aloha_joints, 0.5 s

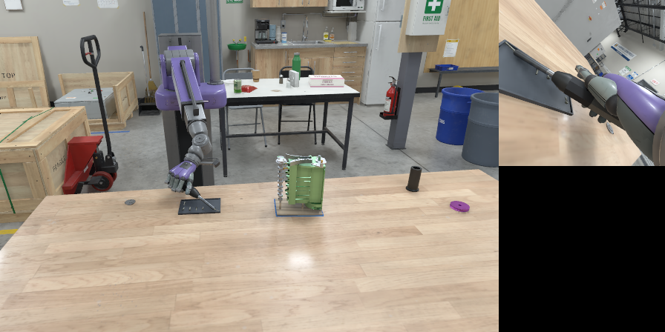R joints -12 63 73 -75 -40 87, 686 7 22, 27 -31 -91, 84 -38 38, 0, tips 65 96 79, 21 45 90, 5 37 84, -11 34 79, -28 42 74. Torso joints 679. Base. Camera 1833 149 659, -90 9 -42, 11 99 -1
[-0.202, 1.095, 0.073, -1.308, -0.694, 1.513, 0.00, 0.065, 0.096, 0.079, 0.021, 0.045, 0.090, 0.005, 0.037, 0.084, -0.011, 0.034, 0.079, -0.028, 0.042, 0.074, 0.679, 0.000, 0.000, 0.000]

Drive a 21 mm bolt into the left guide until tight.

[-0.200, 0.979, 0.076, -1.987, -0.730, 2.021, 0.00, 0.064, 0.096, 0.080, 0.021, 0.043, 0.085, 0.005, 0.036, 0.079, -0.011, 0.033, 0.076, -0.028, 0.042, 0.073, 0.679, 0.000, 0.000, 0.000]
